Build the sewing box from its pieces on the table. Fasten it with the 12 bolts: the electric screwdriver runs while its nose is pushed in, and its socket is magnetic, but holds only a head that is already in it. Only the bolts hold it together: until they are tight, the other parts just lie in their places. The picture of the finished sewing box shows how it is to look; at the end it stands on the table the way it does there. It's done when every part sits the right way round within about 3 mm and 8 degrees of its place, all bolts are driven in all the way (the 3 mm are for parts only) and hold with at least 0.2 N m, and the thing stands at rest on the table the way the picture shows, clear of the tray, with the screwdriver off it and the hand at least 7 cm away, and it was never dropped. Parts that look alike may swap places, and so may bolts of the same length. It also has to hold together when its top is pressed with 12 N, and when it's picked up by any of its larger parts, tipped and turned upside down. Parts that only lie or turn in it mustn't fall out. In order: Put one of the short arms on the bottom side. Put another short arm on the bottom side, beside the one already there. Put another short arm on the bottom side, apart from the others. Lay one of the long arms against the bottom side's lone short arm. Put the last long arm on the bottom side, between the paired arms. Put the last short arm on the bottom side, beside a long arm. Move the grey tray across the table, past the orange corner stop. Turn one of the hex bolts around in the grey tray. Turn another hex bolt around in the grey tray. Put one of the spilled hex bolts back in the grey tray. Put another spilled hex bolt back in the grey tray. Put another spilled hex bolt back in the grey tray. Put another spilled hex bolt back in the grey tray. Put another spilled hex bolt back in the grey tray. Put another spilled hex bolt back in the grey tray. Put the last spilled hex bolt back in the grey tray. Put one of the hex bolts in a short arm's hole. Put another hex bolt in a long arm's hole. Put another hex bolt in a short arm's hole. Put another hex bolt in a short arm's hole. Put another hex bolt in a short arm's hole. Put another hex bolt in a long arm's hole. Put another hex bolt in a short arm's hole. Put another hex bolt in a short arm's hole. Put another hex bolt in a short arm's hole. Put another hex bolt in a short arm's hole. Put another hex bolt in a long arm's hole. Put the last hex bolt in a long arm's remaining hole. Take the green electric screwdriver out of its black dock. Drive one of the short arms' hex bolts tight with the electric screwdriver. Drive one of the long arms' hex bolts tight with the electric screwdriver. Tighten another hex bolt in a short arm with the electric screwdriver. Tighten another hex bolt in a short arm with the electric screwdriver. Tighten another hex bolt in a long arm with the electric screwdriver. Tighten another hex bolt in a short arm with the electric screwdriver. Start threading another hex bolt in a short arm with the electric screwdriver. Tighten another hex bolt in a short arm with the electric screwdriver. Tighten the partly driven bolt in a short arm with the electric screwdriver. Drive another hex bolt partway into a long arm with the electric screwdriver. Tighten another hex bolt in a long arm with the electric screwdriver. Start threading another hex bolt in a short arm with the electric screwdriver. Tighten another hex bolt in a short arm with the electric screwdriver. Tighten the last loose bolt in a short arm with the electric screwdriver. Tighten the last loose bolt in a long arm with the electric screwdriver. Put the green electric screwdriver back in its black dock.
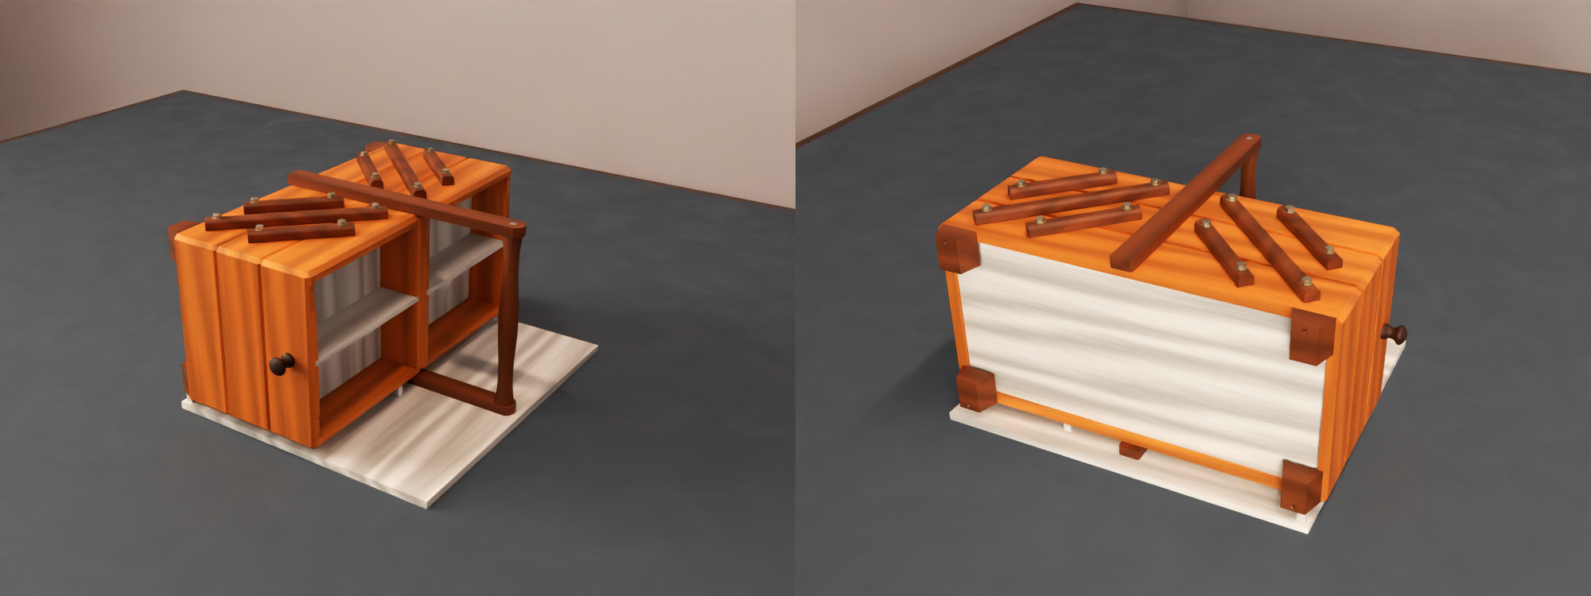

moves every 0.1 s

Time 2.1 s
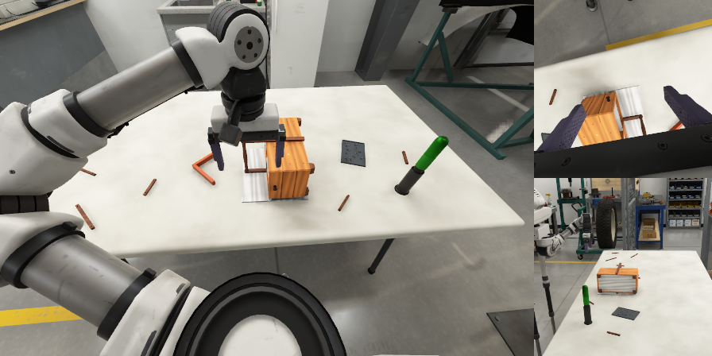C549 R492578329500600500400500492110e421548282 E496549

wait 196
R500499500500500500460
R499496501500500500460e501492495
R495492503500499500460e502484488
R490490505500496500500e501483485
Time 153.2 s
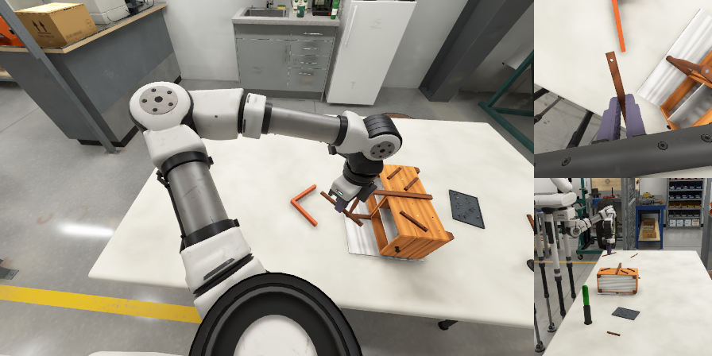C549 R554616327500600500577500564009e464548327 E505549

R551497501e551506523
R552498501500501500500
R554498501
R554499501
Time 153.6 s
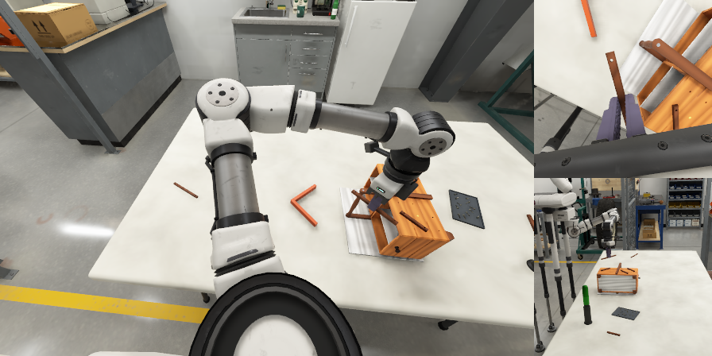C549 R576615327499600500578501563009e486549335 E505549

R553501500
R550502500
R546503500
R540504501
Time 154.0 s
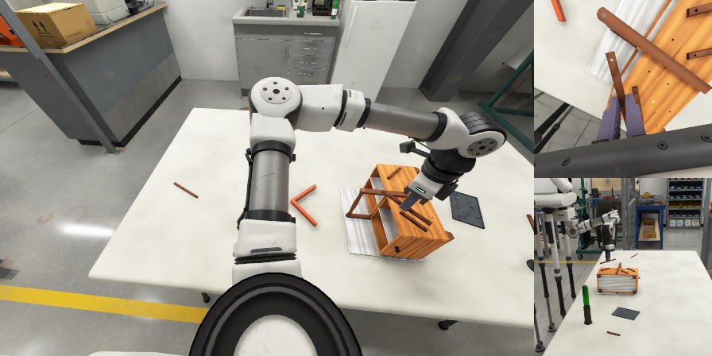C549 R596615328499600500578501563009e507550337 E505549

R534506501
R526507501
R519508501
R512508501
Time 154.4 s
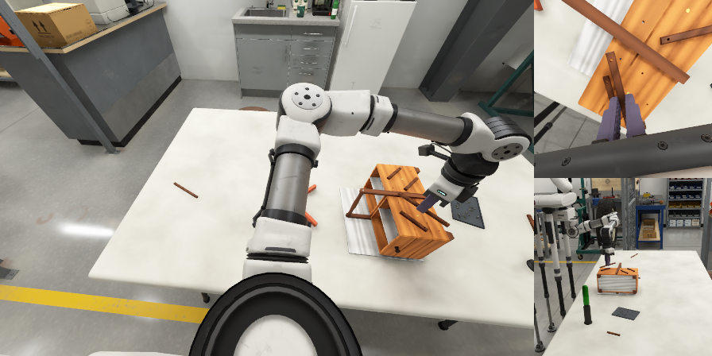C549 R608618328499600500578501563009e519552337 E505549

R506507500
R502505500
hold
hold
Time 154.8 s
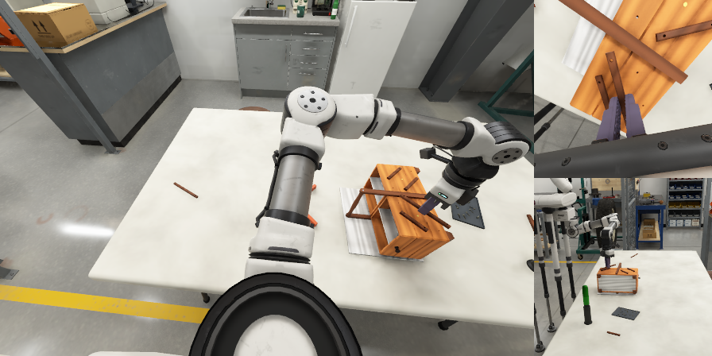C549 R610620328500600500578500563009e520554337 E505549

R500500500
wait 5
R500501500
R500504500
R499507500
R499510500
